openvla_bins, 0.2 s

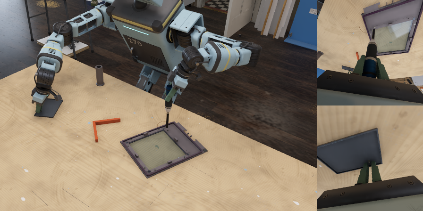R -593 19 1570, -37 72 58, -12 58 -80, 10. L 39 -41 1370, -47 72 51, 6 60 -80, 30. Base. Camera 989, 4 -80 -59

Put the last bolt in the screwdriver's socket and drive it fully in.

128 129 129 128 128 128 23 128 128 128 128 128 128 0 128 128 128
